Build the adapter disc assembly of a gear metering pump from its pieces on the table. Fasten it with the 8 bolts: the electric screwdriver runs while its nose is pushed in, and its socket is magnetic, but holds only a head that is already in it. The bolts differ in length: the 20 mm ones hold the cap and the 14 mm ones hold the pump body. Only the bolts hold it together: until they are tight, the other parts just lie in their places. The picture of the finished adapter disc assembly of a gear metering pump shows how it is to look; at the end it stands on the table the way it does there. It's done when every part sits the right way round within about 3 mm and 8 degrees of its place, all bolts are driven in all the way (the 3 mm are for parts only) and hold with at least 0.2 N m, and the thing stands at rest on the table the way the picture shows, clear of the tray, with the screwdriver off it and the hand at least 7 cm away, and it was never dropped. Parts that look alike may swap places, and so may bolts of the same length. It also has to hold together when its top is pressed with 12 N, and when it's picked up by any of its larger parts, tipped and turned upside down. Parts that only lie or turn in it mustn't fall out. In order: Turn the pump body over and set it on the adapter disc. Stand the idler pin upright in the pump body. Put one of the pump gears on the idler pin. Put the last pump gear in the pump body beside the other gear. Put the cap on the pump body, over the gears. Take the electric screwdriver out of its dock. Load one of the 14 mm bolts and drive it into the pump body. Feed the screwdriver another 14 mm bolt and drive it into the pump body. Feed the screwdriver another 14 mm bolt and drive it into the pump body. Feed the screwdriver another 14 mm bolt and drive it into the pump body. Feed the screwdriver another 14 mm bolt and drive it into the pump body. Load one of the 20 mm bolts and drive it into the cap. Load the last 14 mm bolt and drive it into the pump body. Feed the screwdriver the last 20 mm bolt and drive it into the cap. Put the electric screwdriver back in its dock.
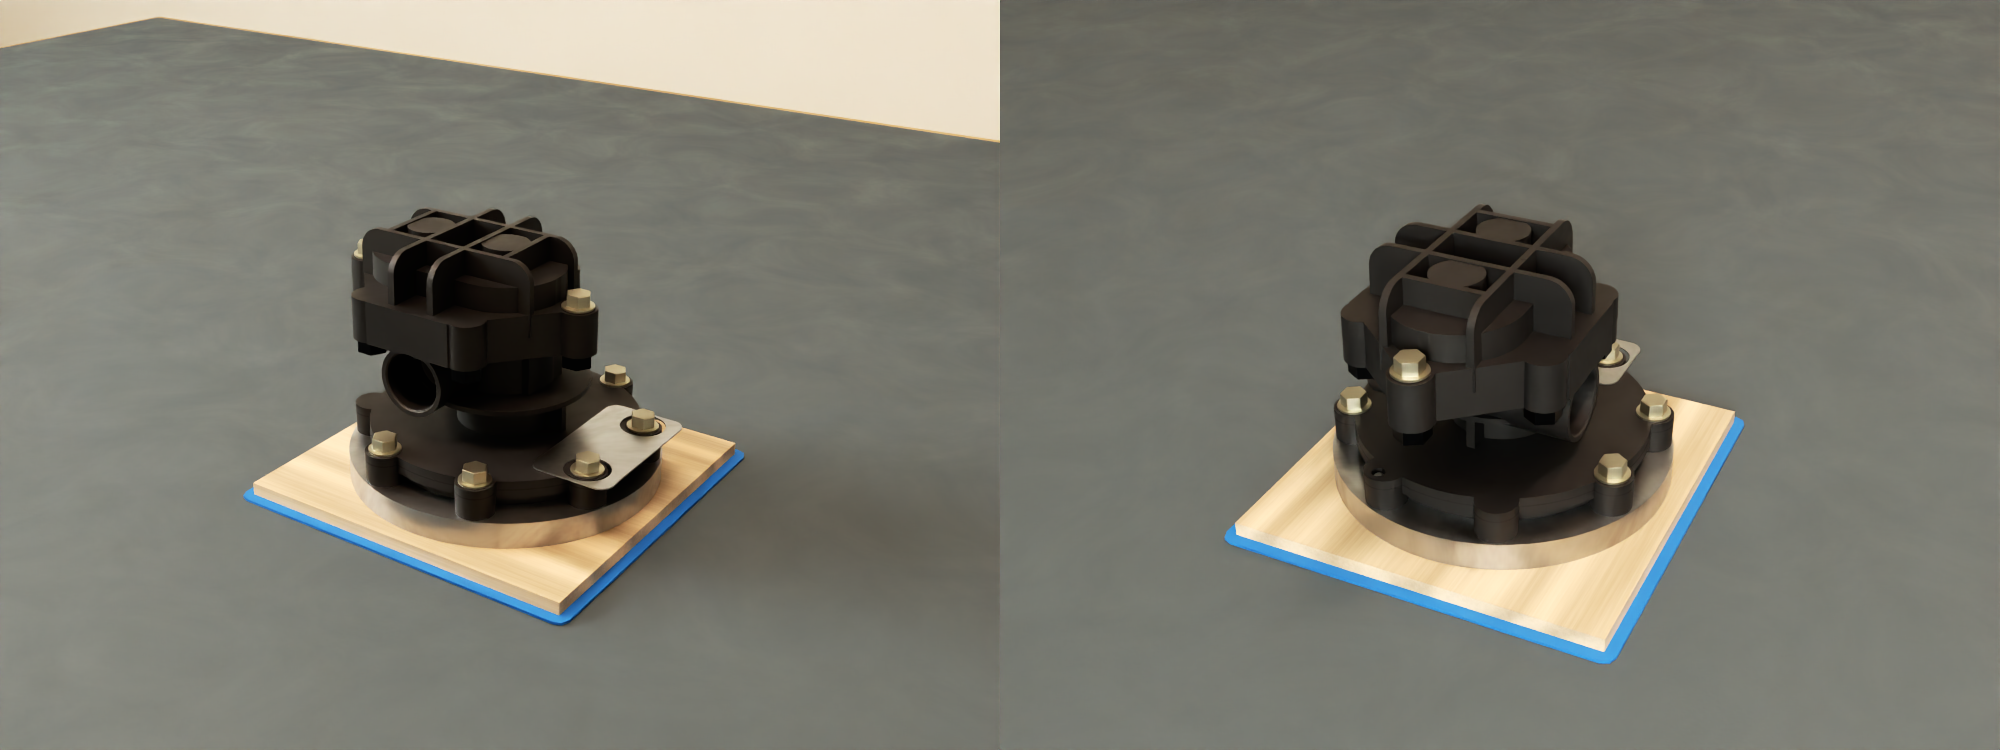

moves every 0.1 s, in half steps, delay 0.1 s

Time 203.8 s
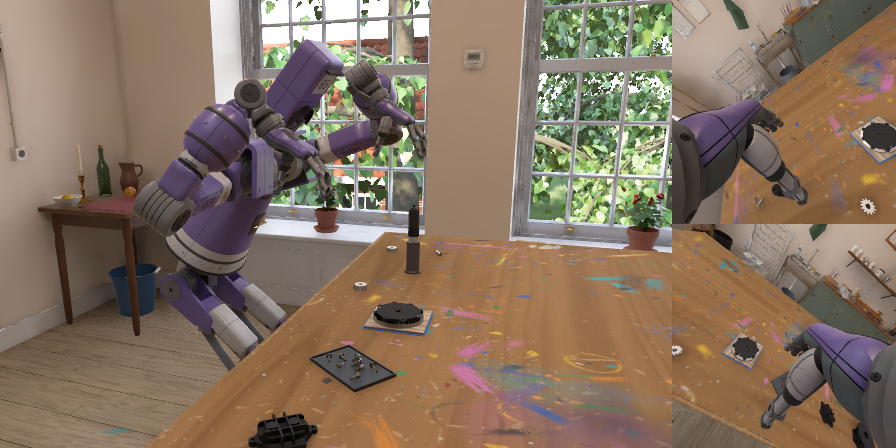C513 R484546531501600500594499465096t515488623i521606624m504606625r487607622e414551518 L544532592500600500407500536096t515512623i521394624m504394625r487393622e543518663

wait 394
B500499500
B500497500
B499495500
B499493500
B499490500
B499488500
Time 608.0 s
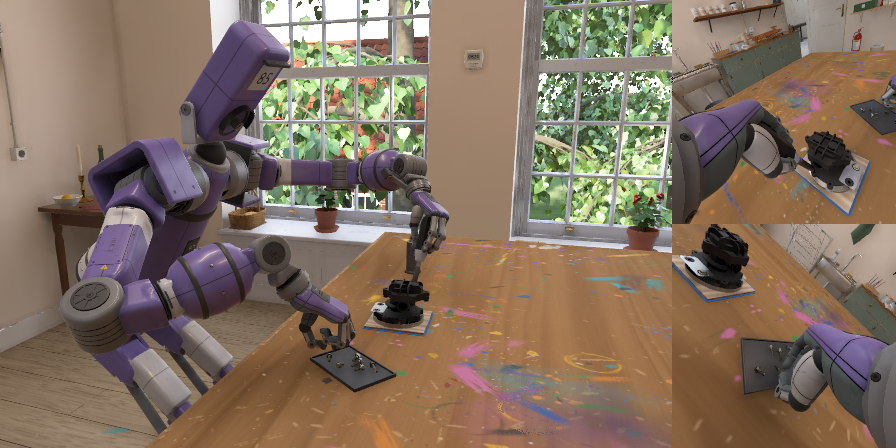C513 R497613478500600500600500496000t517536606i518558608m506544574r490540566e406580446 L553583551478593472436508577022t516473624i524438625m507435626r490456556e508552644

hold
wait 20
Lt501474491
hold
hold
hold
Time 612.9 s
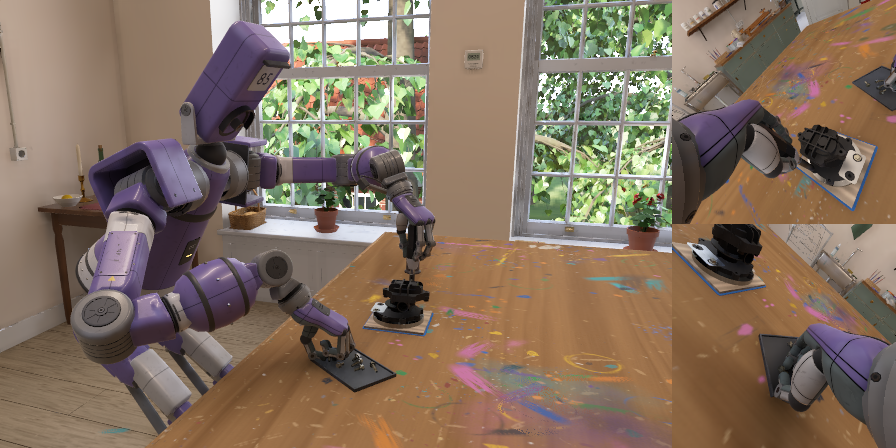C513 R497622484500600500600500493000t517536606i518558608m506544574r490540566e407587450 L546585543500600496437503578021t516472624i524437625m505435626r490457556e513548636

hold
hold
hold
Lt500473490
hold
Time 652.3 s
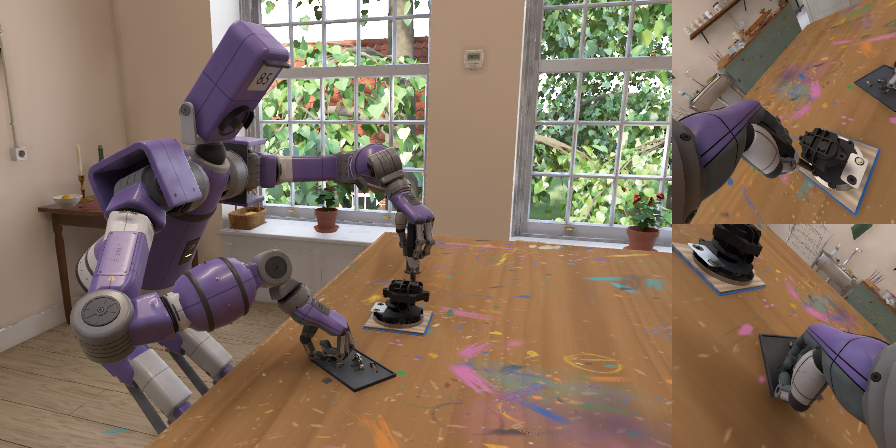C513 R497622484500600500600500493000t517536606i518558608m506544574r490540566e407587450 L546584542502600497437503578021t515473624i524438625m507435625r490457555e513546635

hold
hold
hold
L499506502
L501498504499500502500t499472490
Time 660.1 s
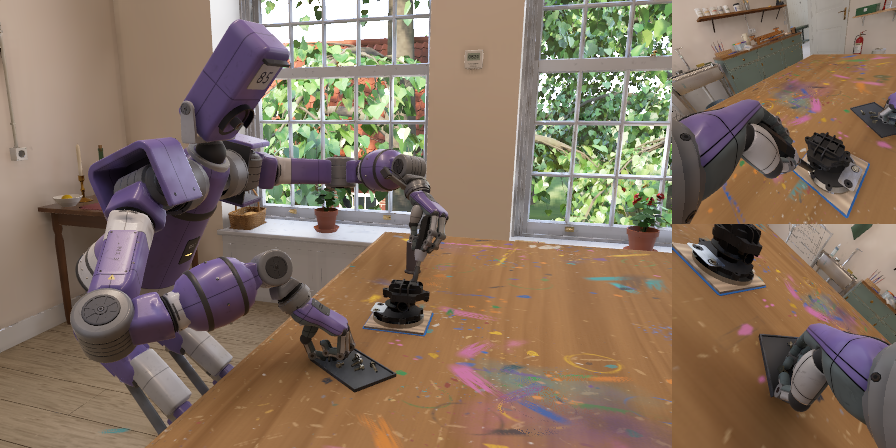C513 R497622484500600500600500493000t517536606i518558608m506544574r490540566e407586450 L553583551477593470435509576021t515473624i524438625m507435625r490456556e508551645

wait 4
Lt502471489
hold
hold
hold
Lt503471489
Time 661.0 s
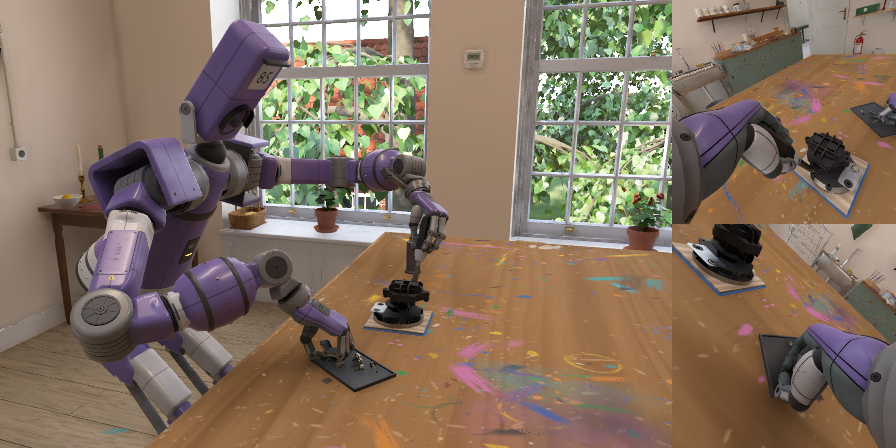C513 R497622484500600500600500493000t517536606i518558608m506544574r490540566e407586450 L553583551477593470435509576021t515473624i524438625m507435625r490456556e508551645

hold
L500500500
L503504499500502500500
L503510499
L503510499
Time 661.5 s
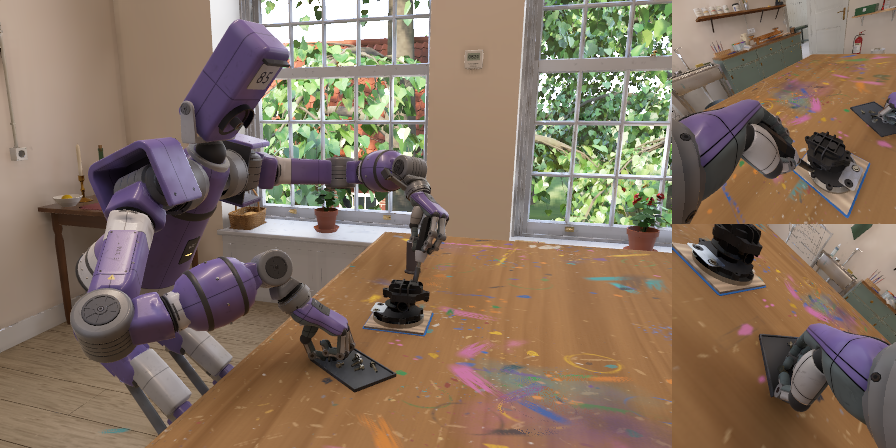C513 R497622484500600500600500493000t517536606i518558608m506544574r490540566e407586450 L554584551477593470436509576021t515473624i524438625m507435625r490457556e508551645

L500510500
L499506502
L499506502
hold
L502502501
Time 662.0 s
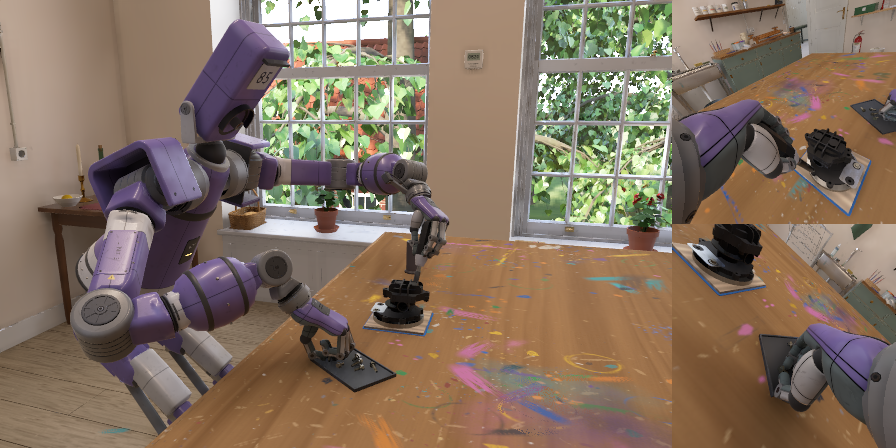C513 R497622484500600500600500493000t517536606i518558608m506544574r490540566e407586450 L554586551477593470436509576021t515473624i524438625m507435625r490456556e507552645

L502502501t502472490i498508498
L503502503
L503502503
L500500500503500497500
L490496486513500487500m498517493
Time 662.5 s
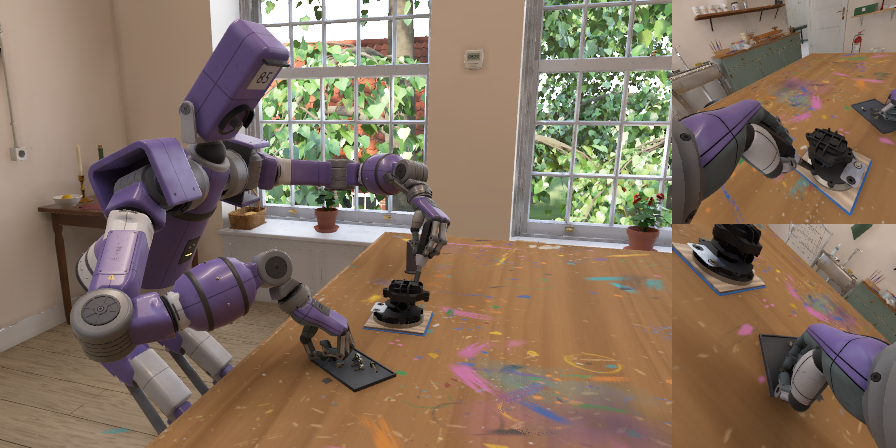C513 R497622484500600500600500493000t517536606i518558608m506544574r490540566e407586450 L554586552477593470436508576021t516473624i524438625m507435625r490457556e507553645

L477494474521500480500t501473490
L471494467526500477500t500473490m498516493
L469498465526500477500t500474491e518474470
L473500468524500478500i499508497
L477496474519500481500t500474491
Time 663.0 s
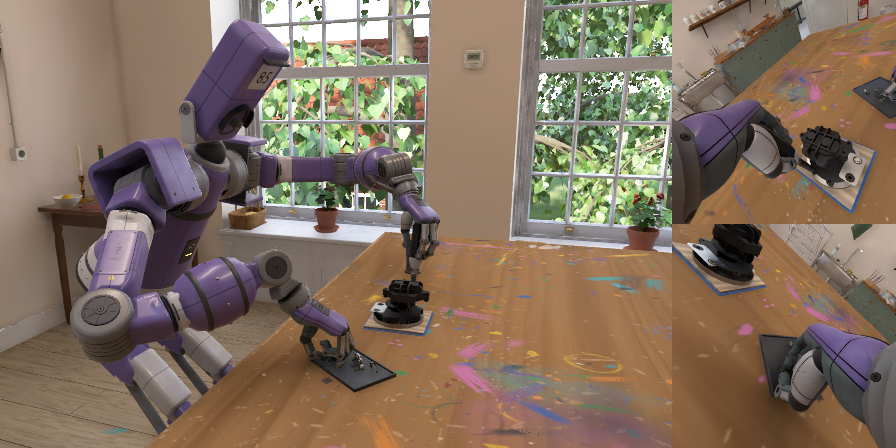C513 R497622484500600500600500493000t517536606i518558608m506544574r490540566e407586450 L548585545494599490437504578021t516472624i524437626m505435625r490457556e511548640

L484496484512500489500
L492498491506502494500t500473490
Lt500472489i498509497m500517492
L500498500500500500500t500471489
L500498500
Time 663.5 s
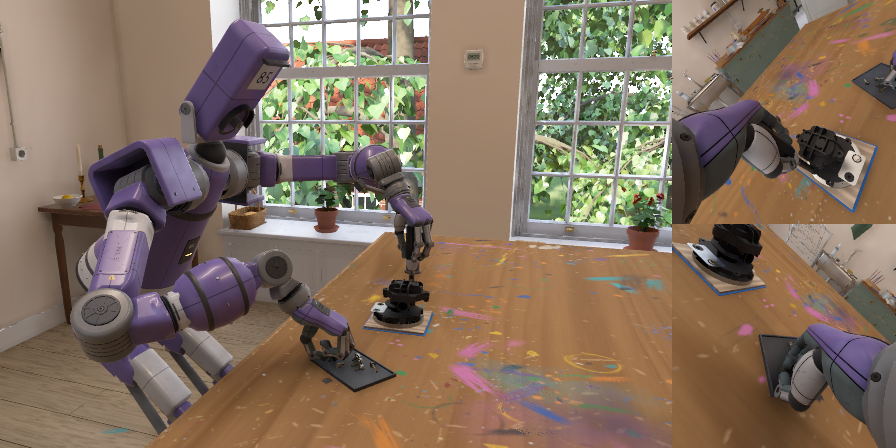C513 R497622484500600500600500493000t517536606i518558608m506544574r490540566e407586450 L546585542502600498438503578021t516472624i524438625m505435625r490457556e513546636

Li499510497
hold
hold
Lt500471489i498509497
hold
hold
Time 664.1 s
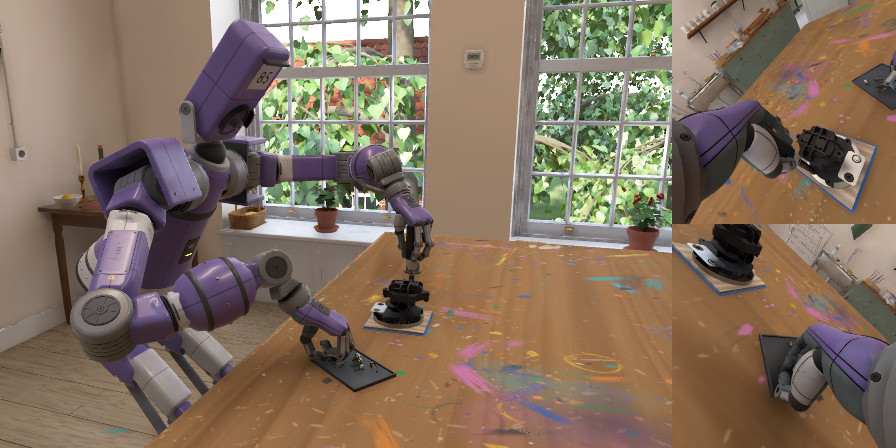C513 R497622484500600500600500493000t517536606i518558608m506544574r490540566e407586450 L546585542501600498438503578021t515472624i524438625m505435625r490457556e513546635

Lt500472489
hold
hold
Lt499472489
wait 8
L500500500
L500506500
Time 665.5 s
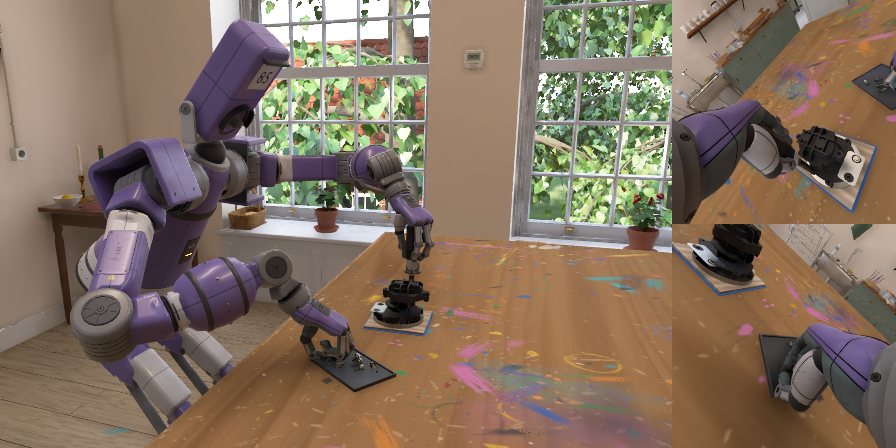C513 R497622484500600500600500493000t517536606i518558608m506544574r490540566e407586450 L546585542501600497438503578021t515472624i524438625m505435625r490456556e513546636

L500512500
L500518500
L500516500
hold
Lt499471489
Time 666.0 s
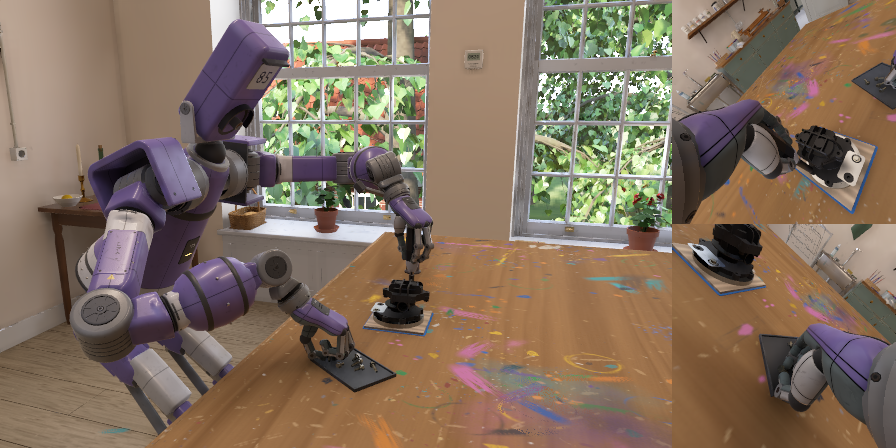C513 R497622484500600500600500493000t517536606i518558608m506544574r490540566e407586450 L546586542502600497438503578021t514473624i524438625m505435625r490456555e513547636

Li498509497
hold
hold
L502512501
Lt500470489i499510497
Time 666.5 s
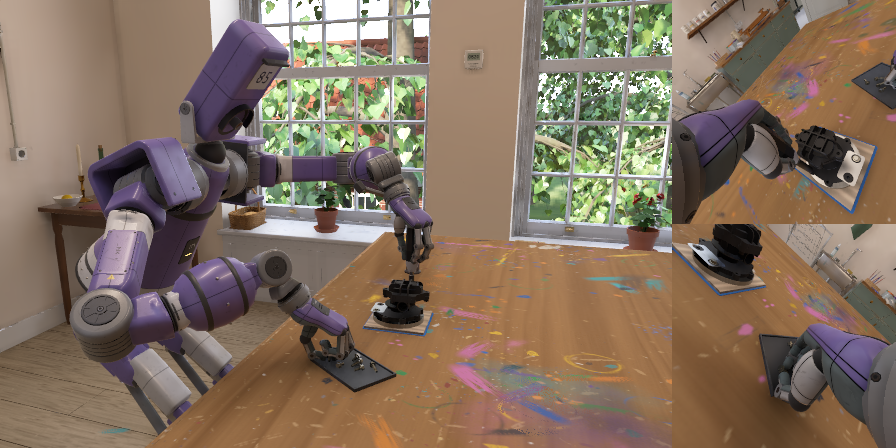C513 R497622484500600500600500493000t517536606i518558608m506544574r490540566e407586450 L546586542502600497438503578021t514473624i523438625m505435625r490456555e513547635

R500502500
R502504501 L499508502
Ri500499500 Li498509497
Rt500503499i500497499m500500499r500500499 L502510501t499471489
R500502500t501505498i501495498m500500497r500500497
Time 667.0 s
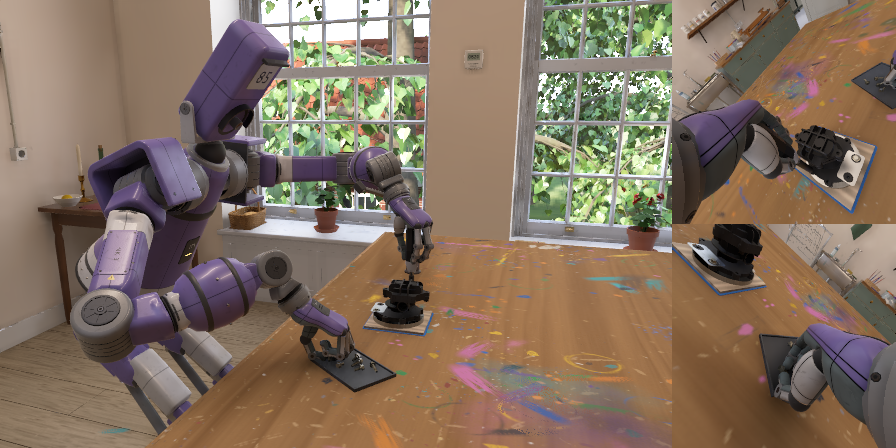C513 R497622484501600500600499493000t517536606i518557607m506544574r490540566e407586450 L546586542502600497438503578021t514473624i524439625m505435625r490456555e513547635

Rt501506497
R501502498i501496498m500500497r500500497
Rm500500497r500500497
R500504500t500503499m500500497
Rm500500497r500500497
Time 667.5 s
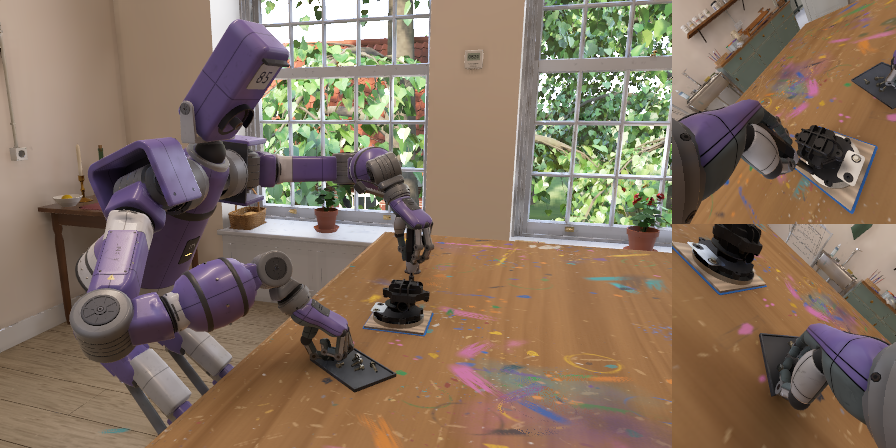C513 R497623484501600500600499493000t518539604i519555606m507544569r490540561e407586450 L546587542501600497438503578021t514473624i524439625m505435625r490456555e513547635

R500502500i500496499m500500497r500501497 Lm501517493
Rt500503499m500500497
R500504500500500500500m500500497r500501498 L499510502
R500504500t501504499i501496498r500501498 Lt500472490m499517493
Rm500501498 Li498508497m498516493
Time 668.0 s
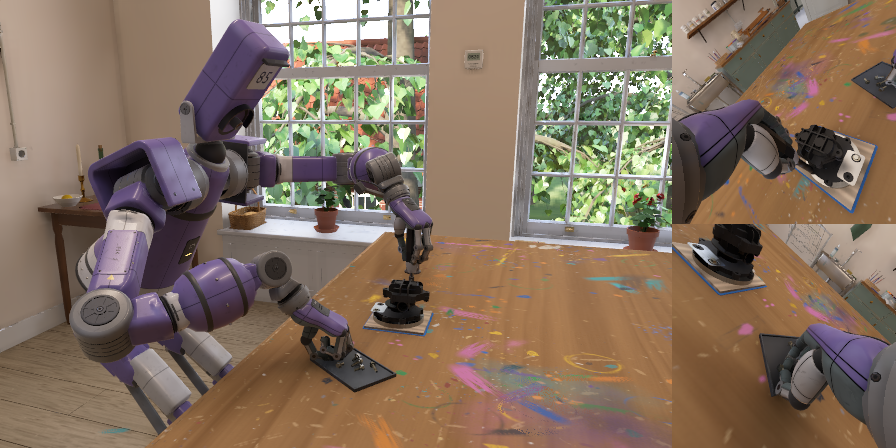C513 R497623484501600500600499493000t518539605i519554607m507544564r490541558e407586450 L546587542502600497438503578021t513473624i524439625m507435626r490456556e513547636

Rr500501499 L502508501t500473490
R500502500t500504499r500501499
L502510501m500517493
Lt498471489i499511497m500517493
Lt493468487i498514495m500516492
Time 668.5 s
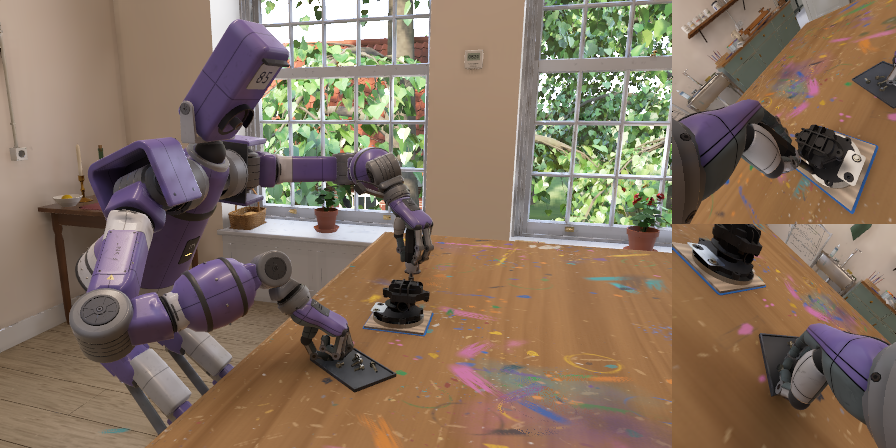C513 R497623484501600500600499493000t518540605i519554607m507545563r490543556e407586450 L546587542502600497437503578020t523472624i523436625m506438625r490456556e513547636

Lt488467486i498516495
Ri501495498e496536524 Lt492468487i498514495m500517492e498526499
Li499511496
Lt499469488m499518492
Ri500495497 Lt497470489i498510497m499517493
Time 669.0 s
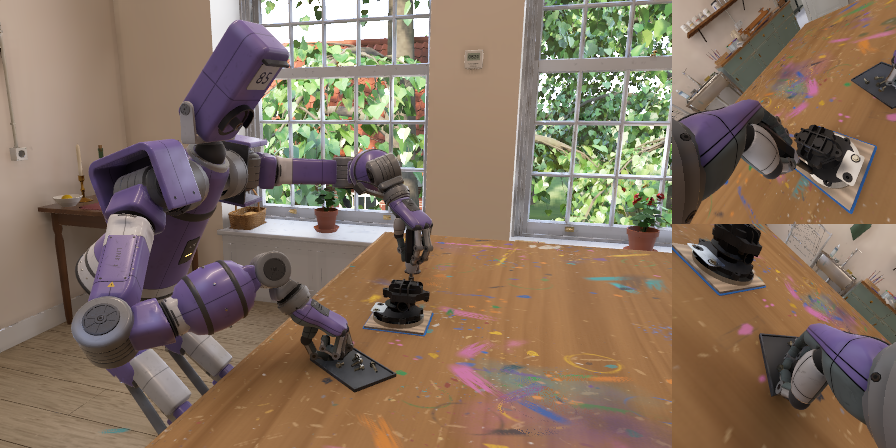C513 R497623484501600500600499493000t518540605i520554607m507545563r490543556e406591453 L546587542501600497437503578021t518473624i524438625m506436625r490456556e513550635

Lt490470488i498512496m500515493
L498510499t486471488m501513494
Lt484472488
Lt495472489i498508497m499516493
Lt498472490i498506498
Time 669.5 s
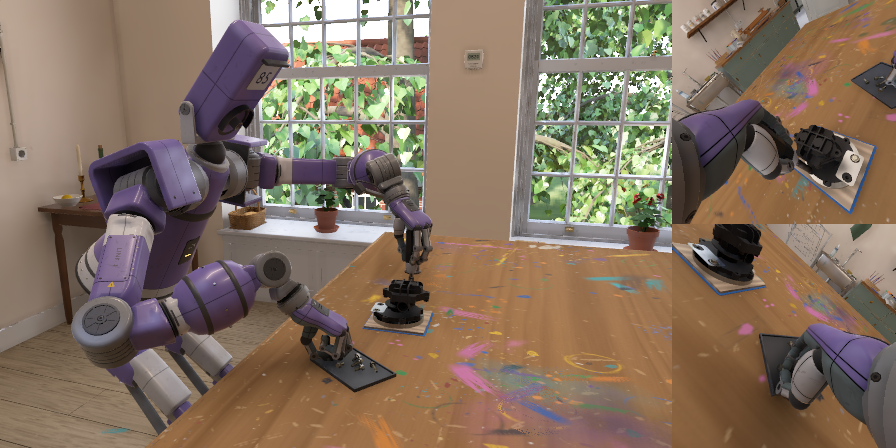C513 R497623484501600500600499493000t518540605i519554607m507545563r490543556e406591453 L545587542501600497437503578021t511473624i524440624m508435625r490456556e513550635

L503510503
Lt499472490
Lt500471490
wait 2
Lt501471490
hold
Le499524497
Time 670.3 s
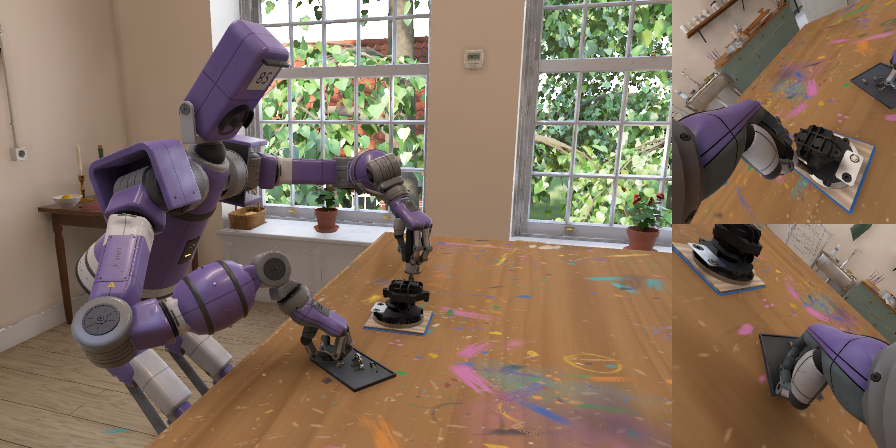C513 R497623484501600500600499493000t518540605i519554607m507545563r490543556e406591453 L545587542501600497438503578021t512473624i524440625m507435625r490456556e513550635

Li499507498
Lt501471490
hold
Lt501472490
Li498506498
Lt502472490
Rt501504499 Lt502473491
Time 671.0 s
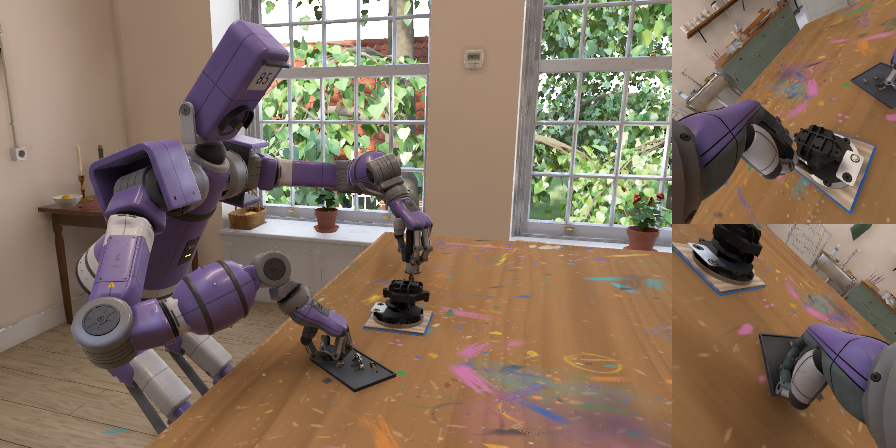C513 R497623484501600500600499493000t518540605i519554607m507545563r490543556e406591453 L545587542501600497438503578021t512473624i524440625m507435625r490456556e513553635

hold
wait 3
Lt502472490
Ri501495497
L504506501
L504498501t503471490i499507498m498517493
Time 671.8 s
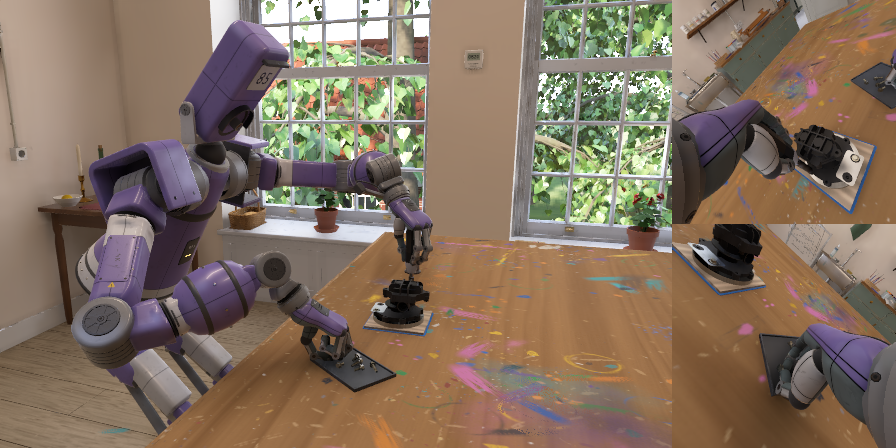C513 R497623484501600500600499493000t518540605i519554607m507545563r490543556e406591453 L545587542501600497438503578021t513473624i524439625m507435625r490456556e513553635

L501496503
L502496501
Lt502472490i498508497
Lt502473490
hold
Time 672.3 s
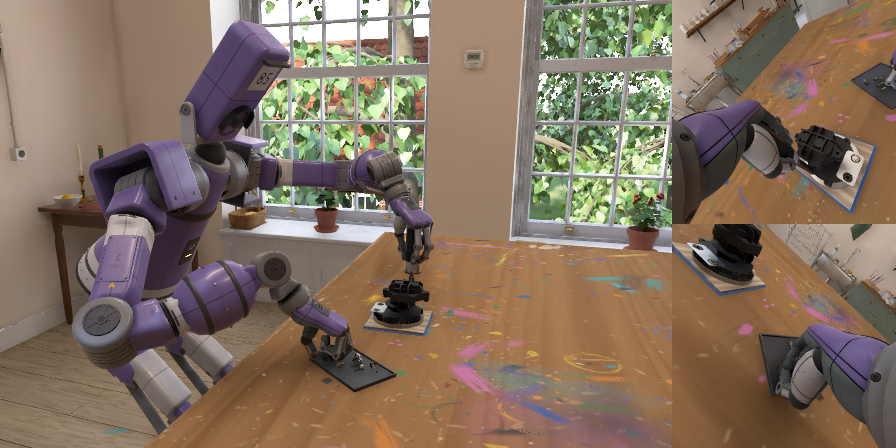C513 R497623484501600500600499493000t518540605i519554607m507545563r490543556e406591453 L546586542501600497438503578021t514473624i524439625m506435626r490457556e513552634

Lm500516493
hold
Lm499517493
hold
hold
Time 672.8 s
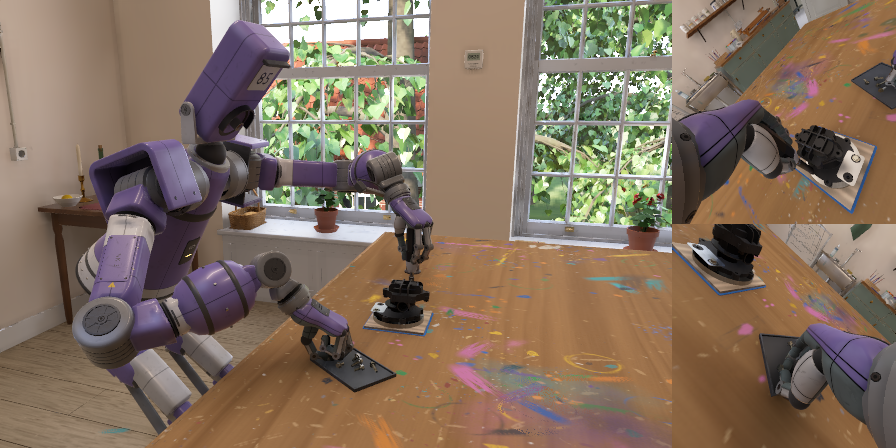C513 R497623484501600500600499493000t518540605i519554607m507545563r490543556e406591453 L546586542501600497438503578021t515473624i524439625m506435626r490457556e513552634

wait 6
Lt501473490
hold
hold
hold
hold
hold
Lt500482495i499505499m500511496
L502496501t500496499i500501500m500503499
L502492501503500497500t500501500i500499500m500499500
L502492501508500494500t500501500i500499500m500499500
L501492503511500493500t500501500i500498500m500498500
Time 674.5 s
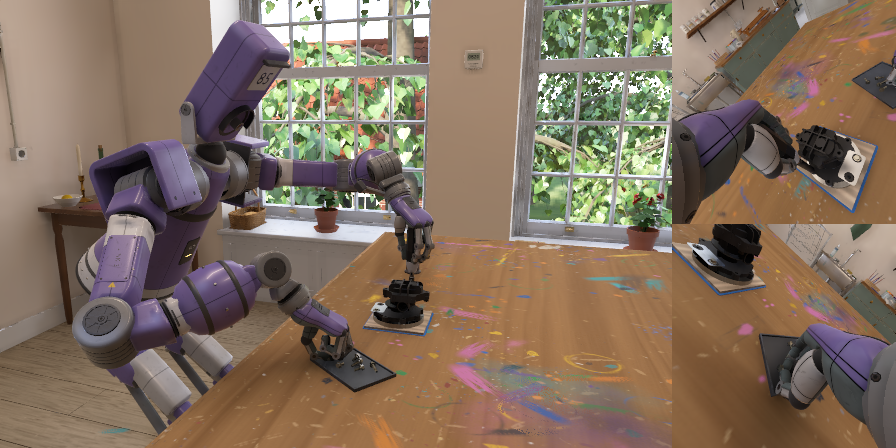C513 R497623484501600500600499493000t518540605i519554607m507545563r490543556e406591453 L546586542502600499438502578025t515475624i524437626m506433626r490457556e513552634

L501496503508500496500t499502499i500498499m500498499
L503500503t499506499i499493499m500494499r500501502
L501506503t500510500i500487499m500490499r500503506
L500508500t500507501i499487500r500501506
L498506499i500493500r500501506
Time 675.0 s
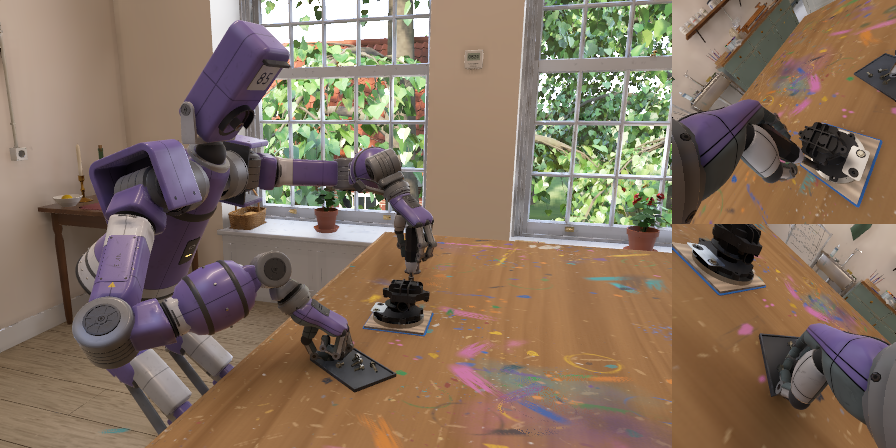C513 R497623484501600500600499493000t518540605i519554607m507545563r490543556e407591453 L547586543505600503438501578042t515482624i524426625m506425625r490459560e514551633

Li500499500r500501505
L500502500m501500500
Lt500496499
Lt500491499i500506500m500506500r500500501
Lt500488500i500511500m500511500
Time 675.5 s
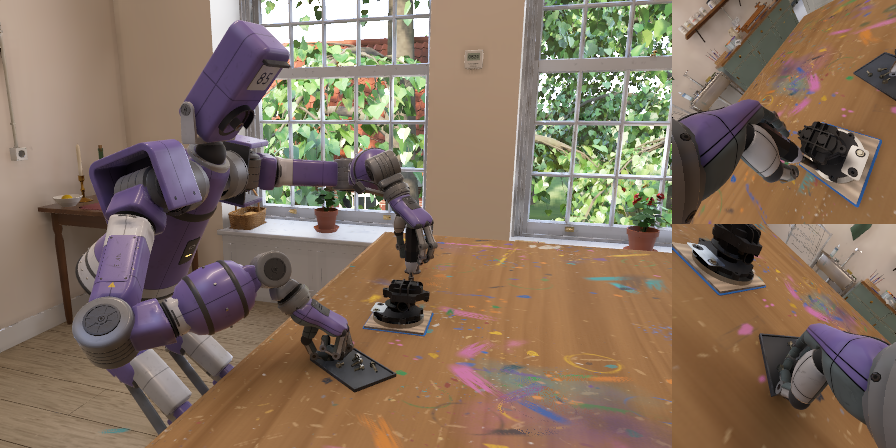C513 R497623484501600500600499493000t518540605i519554607m507545563r490543556e407591453 L546586543505600503438501578045t515482624i524422625m507423625r490460566e514551633

Lt500490500i500511500m500512500
Lt500491500i500511500m500511500
Ri501494496 Lt501496498i499501499m500500499
Lt503478492i498508497m499506496r500500497
Lt505462482i497516494m499514492
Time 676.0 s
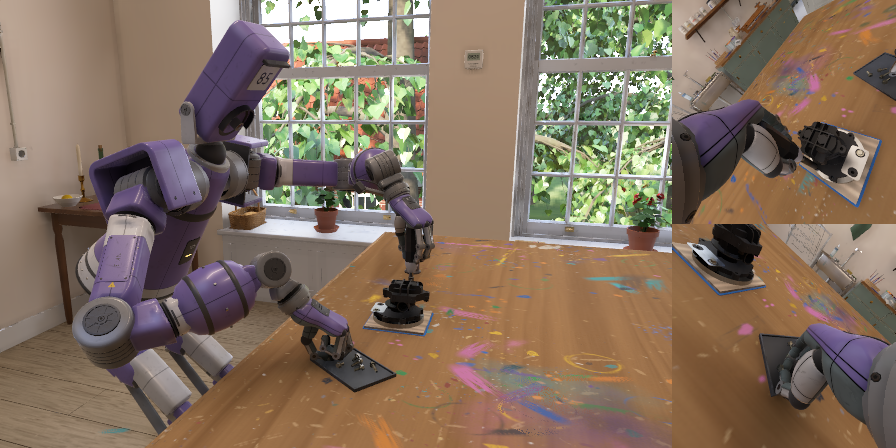C513 R497623484501600500600499493000t518540605i519554607m507545563r490543556e407591453 L546586543505600503438501578027t515474624i524432625m506434625r490460566e514551633

Lt505460480i497520493m499518492r500500497
Lt505459480i497523492m500519492r500500497
L501500498501500498500i497524492
Lr500500497
Lt506459479r500499497
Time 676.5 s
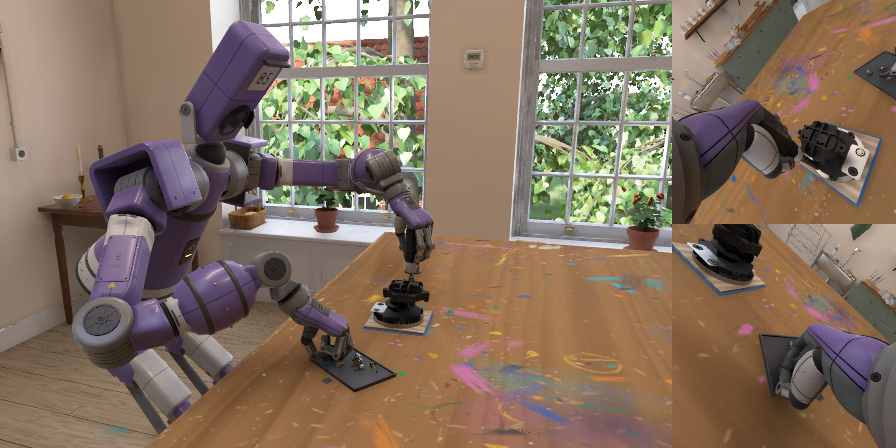C513 R497623484501600500600499493000t518540605i519554607m507545563r490543556e407591453 L546586543505600504438500578022t514471623i524432625m506436624r490460561e514551633

L500500500
Lr500499497
hold
Lr500499498
hold
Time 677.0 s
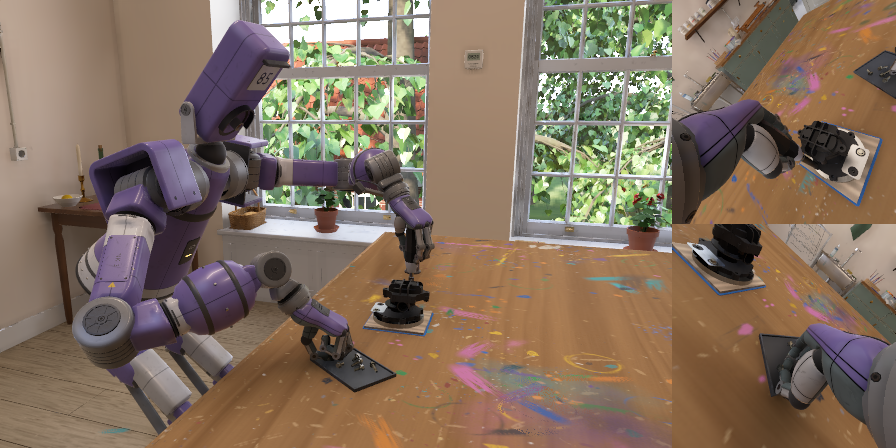C513 R497623484501600500600499493000t518540605i519554607m507545563r490543556e407591453 L546586543505600504438500578022t514471623i525432625m506436624r490458557e514551633

Lt506460480r500499499
hold
hold
Rt501503499 Lm499517492
hold
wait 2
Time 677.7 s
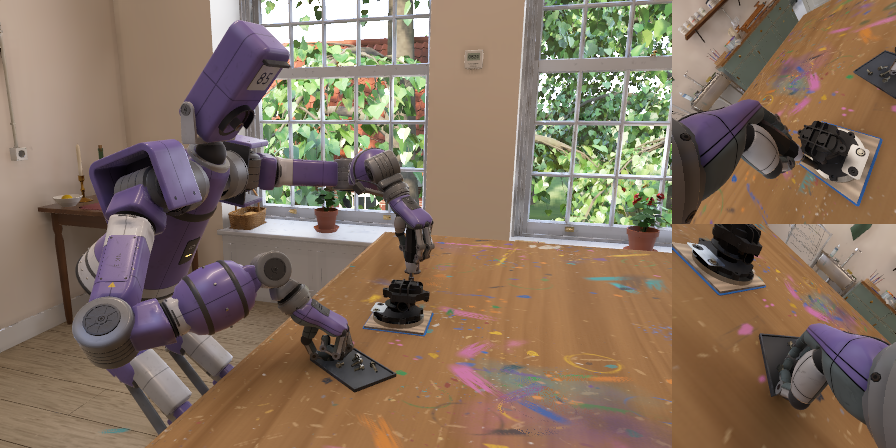C513 R497623484501600500600499493000t518539605i519554607m507545563r490543556e407591453 L546586543505600504438500578022t514471623i525432625m506436624r490457556e514551633

hold
Lt507460480
hold
hold
hold
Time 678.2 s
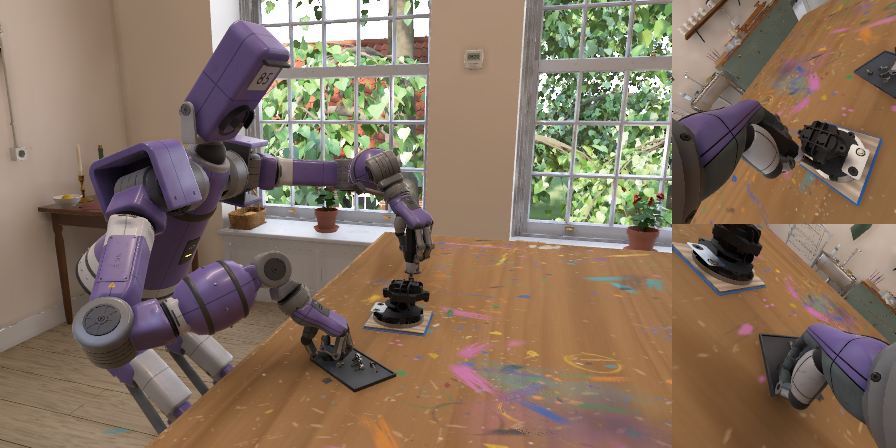C513 R497623484501600500600499493000t518539605i519554607m507545563r490543556e407591453 L546586543505600504438500578022t515471623i525432625m506436624r490457556e514551633

Lm499516493
Lt505464484i496521493m499514494
L501498498t505467486i497519494m500512495
L501496498t504470488i497518494m500510496
L501494498t504472489i497517494m501509496
L500490500t503473490i497516495
